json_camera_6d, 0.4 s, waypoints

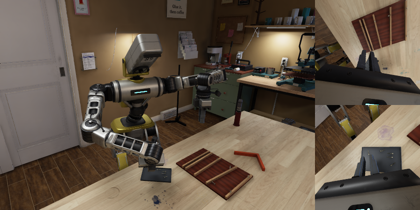R -41 292 943, -13 50 86, 99 -2 16, 13. L 224 76 996, 0 94 33, 11 33 -94, 11. Base. Camera 679, 0 -93 -36
{"right": {"position": [-0.041, 0.292, 0.943], "rotation": [-0.094, -0.867, 0.489, 0.987, -0.017, 0.160], "gripper": 0.013}, "left": {"position": [0.224, 0.076, 0.996], "rotation": [0.994, -0.038, 0.100, 0.107, 0.328, -0.939], "gripper": 0.011}, "base": [0.000, 0.000, 0.000]}

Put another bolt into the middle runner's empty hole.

{"right": {"position": [-0.037, 0.296, 0.947], "rotation": [-0.151, -0.871, 0.467, 0.980, -0.071, 0.185], "gripper": 0.014}, "left": {"position": [0.220, 0.069, 0.994], "rotation": [0.987, -0.051, 0.150, 0.159, 0.353, -0.922], "gripper": 0.011}, "base": [0.000, 0.000, 0.001]}
